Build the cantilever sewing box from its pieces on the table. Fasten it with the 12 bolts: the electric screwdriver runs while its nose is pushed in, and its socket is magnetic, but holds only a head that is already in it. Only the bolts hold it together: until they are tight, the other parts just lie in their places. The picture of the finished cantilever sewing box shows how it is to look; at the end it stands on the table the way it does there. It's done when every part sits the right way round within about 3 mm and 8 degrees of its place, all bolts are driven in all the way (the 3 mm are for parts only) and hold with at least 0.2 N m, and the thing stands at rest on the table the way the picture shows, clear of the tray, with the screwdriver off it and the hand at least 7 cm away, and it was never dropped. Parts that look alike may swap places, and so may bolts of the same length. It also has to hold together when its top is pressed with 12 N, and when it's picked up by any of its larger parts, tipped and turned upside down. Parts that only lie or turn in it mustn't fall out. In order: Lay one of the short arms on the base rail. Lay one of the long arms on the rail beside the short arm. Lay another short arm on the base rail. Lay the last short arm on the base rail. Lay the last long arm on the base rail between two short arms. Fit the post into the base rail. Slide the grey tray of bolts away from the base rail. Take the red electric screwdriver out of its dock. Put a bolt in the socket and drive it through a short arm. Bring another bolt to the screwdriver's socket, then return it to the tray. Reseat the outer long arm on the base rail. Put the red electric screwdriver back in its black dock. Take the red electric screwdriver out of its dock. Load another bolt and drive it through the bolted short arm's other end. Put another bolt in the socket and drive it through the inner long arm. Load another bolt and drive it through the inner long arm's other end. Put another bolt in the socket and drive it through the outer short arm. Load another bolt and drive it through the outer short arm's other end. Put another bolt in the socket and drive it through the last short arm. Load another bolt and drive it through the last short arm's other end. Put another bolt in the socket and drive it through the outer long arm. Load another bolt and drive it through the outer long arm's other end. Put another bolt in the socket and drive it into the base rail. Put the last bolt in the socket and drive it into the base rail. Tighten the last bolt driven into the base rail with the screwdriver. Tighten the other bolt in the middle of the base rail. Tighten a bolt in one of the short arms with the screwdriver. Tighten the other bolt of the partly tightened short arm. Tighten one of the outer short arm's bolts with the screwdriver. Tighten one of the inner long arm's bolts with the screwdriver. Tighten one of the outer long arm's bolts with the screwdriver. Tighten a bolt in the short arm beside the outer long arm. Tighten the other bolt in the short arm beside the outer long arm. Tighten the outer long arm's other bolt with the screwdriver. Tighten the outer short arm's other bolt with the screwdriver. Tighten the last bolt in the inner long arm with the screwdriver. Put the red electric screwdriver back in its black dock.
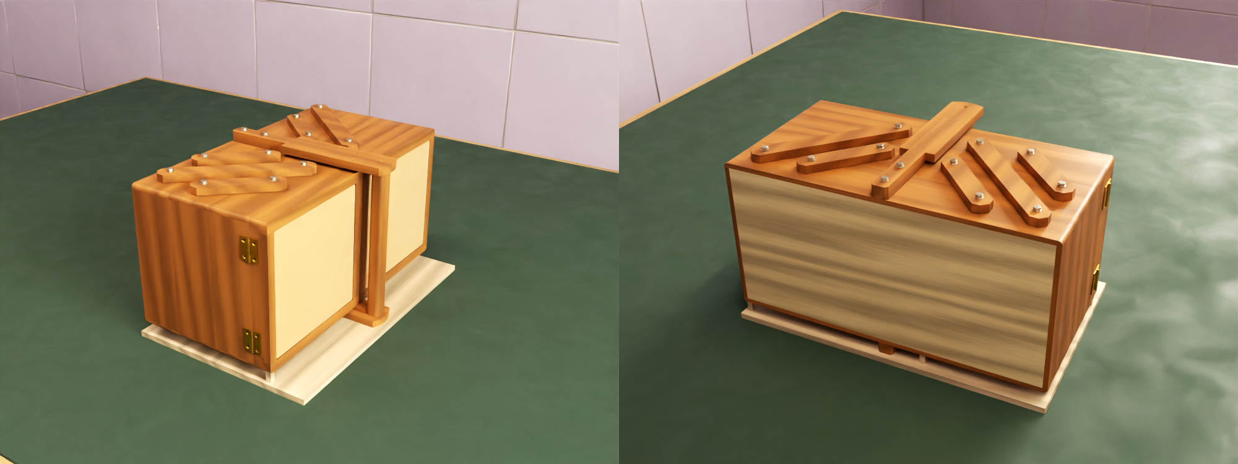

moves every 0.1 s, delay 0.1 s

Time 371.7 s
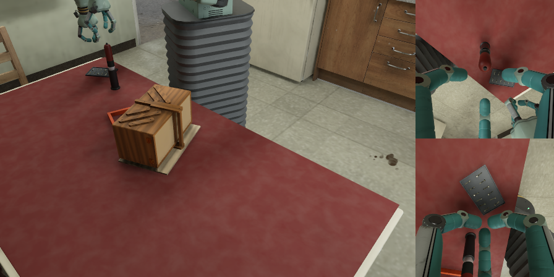C538 R353664667502599510594495533012t500486632i512507633m488507633e380595725 L382635626500600500415500448057t500536638i532482638m468482638e430570574

L503516501
L503530503
L503542505500501500500
L502550505
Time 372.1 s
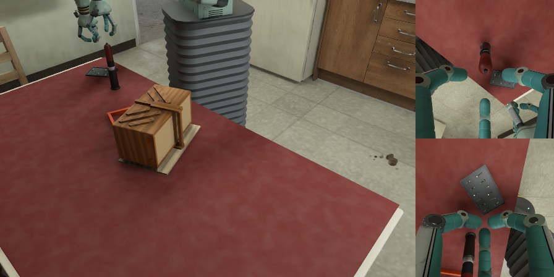C538 R353664667502599510594495533012t500486632i512507633m488507633e380595725 L382640626500600500415500448057t500536638i532482638m468482638e430572574

L502553503
L502553502
L502551501
L501548501
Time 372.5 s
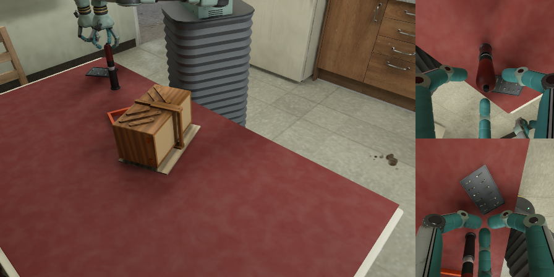C538 R353664667502599510594495533012t500486632i512507633m488507633e380595725 L382658627501600500414500449057t500536638i532482638m468482638e427585575

L501542500
L501532500
L502522500
L502512500
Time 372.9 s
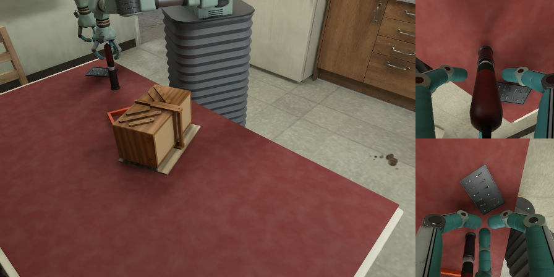C538 R353664666502599510594495533012t500486632i512507633m488507633e380595725 L382669627501600500414500449057t500536638i532482638m468482638e427591576

hold
L501501499
hold
hold
hold
